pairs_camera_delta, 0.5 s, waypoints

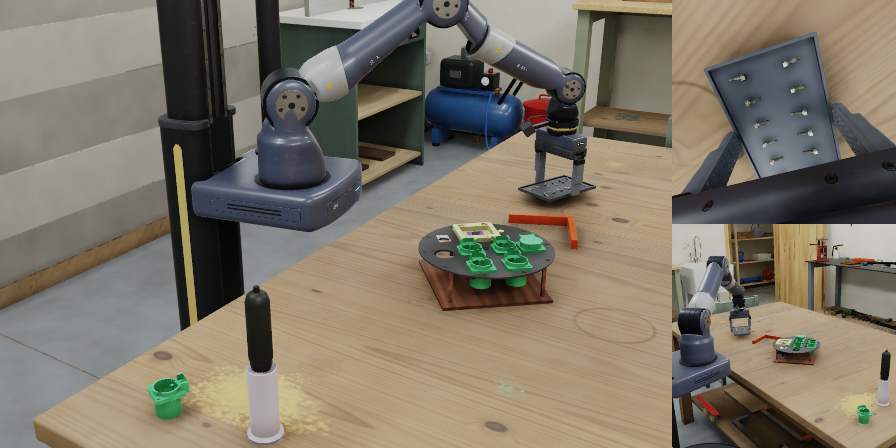R 500 -91 1840, 3 93 38, -54 -31 79, 96. Base. Camera 652, -2 -93 -38

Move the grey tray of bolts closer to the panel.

position x=-185 y=+14 z=-70 rotation rx=+0.6 ry=+28.6 rz=+11.8 grip=-10 | base forward=+0 left=+0 turn_left=+0.0
